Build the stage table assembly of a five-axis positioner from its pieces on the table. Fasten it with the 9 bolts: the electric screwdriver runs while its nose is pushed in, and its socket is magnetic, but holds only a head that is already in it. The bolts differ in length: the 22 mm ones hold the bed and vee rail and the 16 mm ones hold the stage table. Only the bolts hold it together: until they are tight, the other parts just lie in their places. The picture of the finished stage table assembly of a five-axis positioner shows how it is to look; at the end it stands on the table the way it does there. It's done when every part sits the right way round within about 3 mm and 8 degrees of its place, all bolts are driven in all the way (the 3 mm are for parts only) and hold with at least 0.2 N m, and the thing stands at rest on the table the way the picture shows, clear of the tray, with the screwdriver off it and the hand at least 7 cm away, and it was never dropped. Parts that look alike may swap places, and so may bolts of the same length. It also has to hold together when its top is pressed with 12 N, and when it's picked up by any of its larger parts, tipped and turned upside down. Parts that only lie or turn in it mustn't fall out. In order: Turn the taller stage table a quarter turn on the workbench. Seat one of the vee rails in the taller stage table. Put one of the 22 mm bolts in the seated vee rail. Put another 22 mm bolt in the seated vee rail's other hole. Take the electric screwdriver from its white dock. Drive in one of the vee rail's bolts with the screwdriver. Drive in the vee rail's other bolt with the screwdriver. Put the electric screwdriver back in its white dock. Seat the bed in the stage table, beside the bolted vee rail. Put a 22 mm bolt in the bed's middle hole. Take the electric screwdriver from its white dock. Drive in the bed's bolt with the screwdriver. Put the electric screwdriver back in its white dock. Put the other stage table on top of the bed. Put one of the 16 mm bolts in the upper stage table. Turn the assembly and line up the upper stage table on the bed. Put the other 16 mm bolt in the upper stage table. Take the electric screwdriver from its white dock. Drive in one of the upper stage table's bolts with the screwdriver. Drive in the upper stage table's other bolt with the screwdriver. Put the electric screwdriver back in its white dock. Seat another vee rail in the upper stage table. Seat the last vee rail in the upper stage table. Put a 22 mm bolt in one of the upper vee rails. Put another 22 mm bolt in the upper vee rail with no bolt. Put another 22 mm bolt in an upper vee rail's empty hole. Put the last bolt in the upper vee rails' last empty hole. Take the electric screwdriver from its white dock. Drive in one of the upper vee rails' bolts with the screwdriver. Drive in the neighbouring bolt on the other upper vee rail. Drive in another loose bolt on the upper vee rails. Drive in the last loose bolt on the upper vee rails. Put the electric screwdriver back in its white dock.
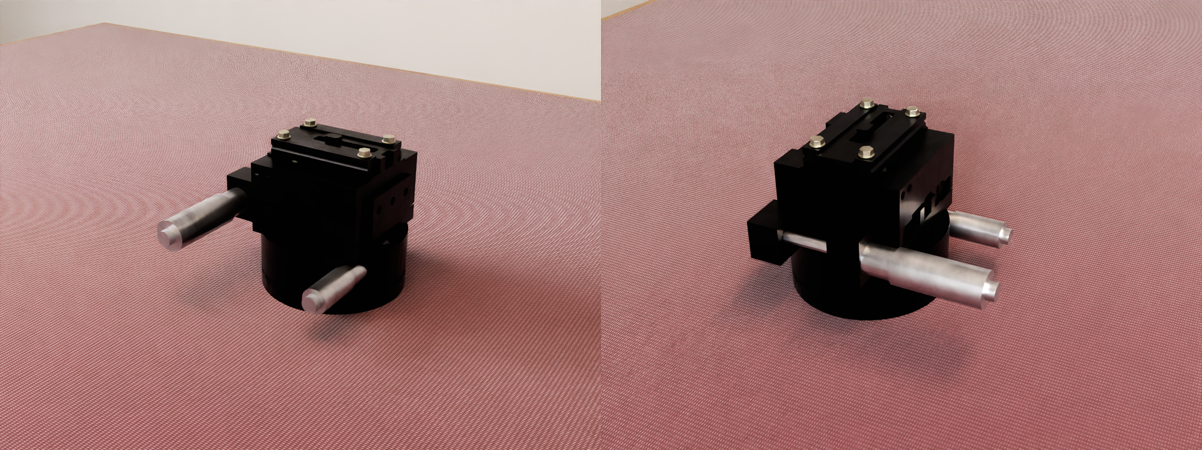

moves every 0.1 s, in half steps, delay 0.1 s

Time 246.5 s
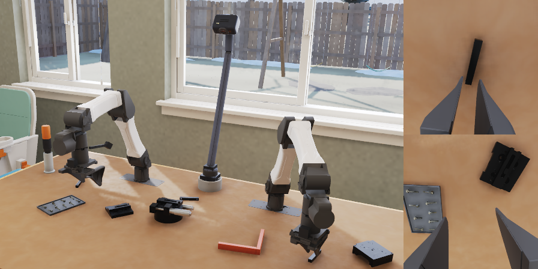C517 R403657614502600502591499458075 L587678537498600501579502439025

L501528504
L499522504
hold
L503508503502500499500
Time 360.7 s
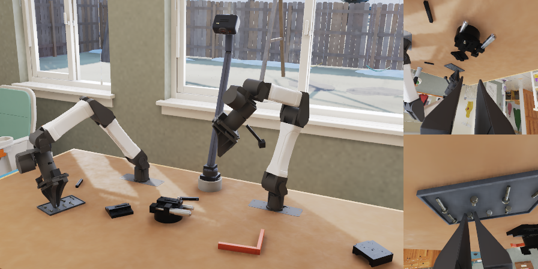C517 R369682615540586468561501579012 L516620597433574506494503400024

hold
R506508498
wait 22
R506508498499500498495
hold
hold
hold
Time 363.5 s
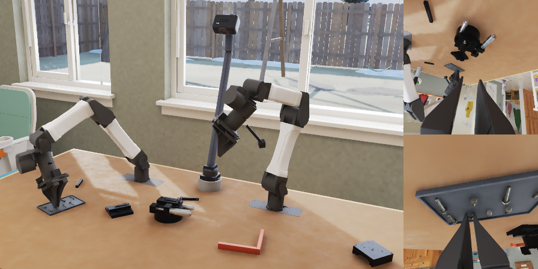C517 R369682615540585467561502579009 L516620597433574506494503400024

R504504499502500499497
R504490499
R501476498500500500500
R497462497
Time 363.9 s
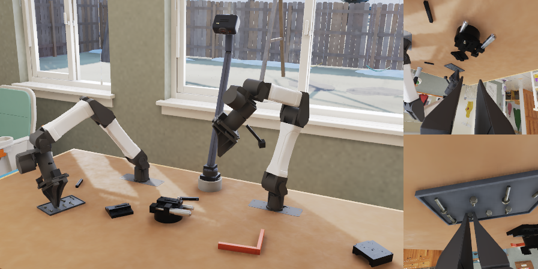C517 R370682615541585468561501579008 L516620597433574506494503400024

R494456495
R495456497
R498464499
hold
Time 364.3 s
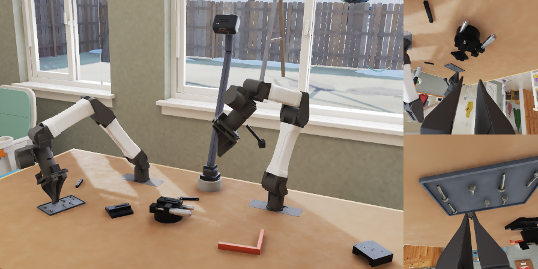C517 R369676615541585468561501579008 L516620597433574506494503400024

R498486499
hold
hold
hold
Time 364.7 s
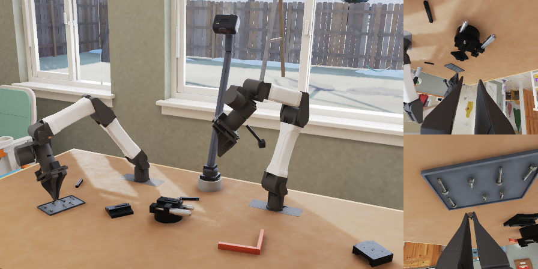C517 R369674615541585468561500579008 L516620597433574506494503400024

hold
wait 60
R506492494501496504500
R519488486505490509500
R537484478510482514500
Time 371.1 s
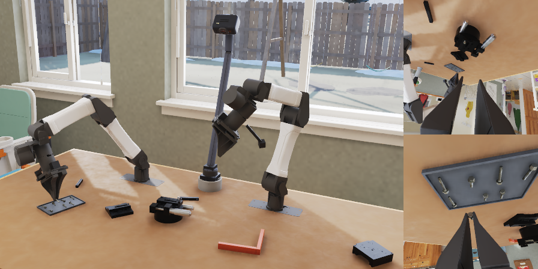C517 R370674615541586469560501580008 L516620597433574506494503400024

R556480470516474518500
R567478467517470522500
R572476468518468524500
R572472470518466526500
